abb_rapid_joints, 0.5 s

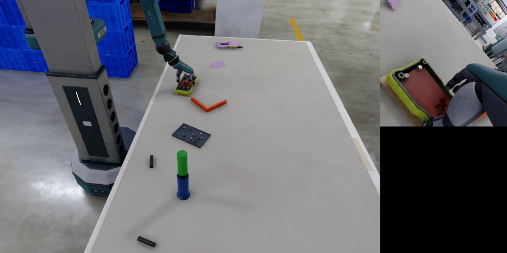R joints 94 59 107 -24 -6, 31 -542 790, -6 0 -100, 1 -100 0, 43, tips 19 9 125, 13 87 125, 6 46 62. Torso joints 710. Base. Camera -1183 -720 1551, 74 10 -66, 13 -99 0
MoveAbsJ [94.3,59.4,107.1,-23.7,-5.9], vmax, fine, tool0;
g_MoveTo 42.8;
Set_thumb [19.3,8.6,124.6];
Set_index [13.1,87.3,125.0];
Set_middle [6.1,45.5,62.3];
Set_torso [710.3];
Set_base [0.0,0.0,0.0];

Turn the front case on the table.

MoveAbsJ [92.5,59.5,107.5,-25.7,-18.8], vmax, fine, tool0;
g_MoveTo 28.4;
Set_thumb [15.6,25.9,123.1];
Set_index [16.1,69.1,124.2];
Set_middle [6.1,45.5,62.2];
